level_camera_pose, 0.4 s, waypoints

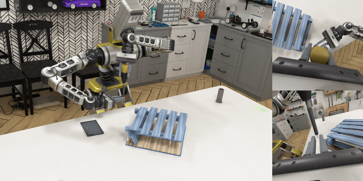R -27 789 1562, 83 7 55, 55 0 -83, 12. L -20 639 1561, -7 90 -43, -99 1 17, 36. Base. Camera 944, 3 42 90, 100 -7 0
R493697641583507555555500417012 L495660640493590457401501517036 B500500500

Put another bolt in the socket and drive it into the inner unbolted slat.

R484699634582518555556495418015 L507656638499590456400501503026
